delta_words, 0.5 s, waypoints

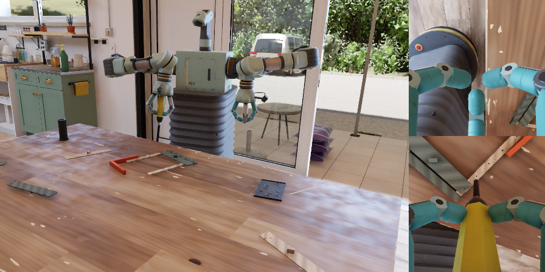R -187 344 1437, -12 99 -10, -84 -5 53, 25, tips 0 -20 132, 18 11 132, -18 10 132. L 184 362 1418, 0 100 0, -7 0 -100, 14, tips 0 15 133, 13 -8 133, -13 -8 133. Base. Camera 536, 1 29 96, 100 -3 0

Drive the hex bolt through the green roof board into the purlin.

R right 111 down 12 near 42 tipaway 1 tipright 1 close 15t500508495i486492490m513493491 L left 1 up 2 tipaway 0 close 1t500500500i500500500m500500500 B500500500
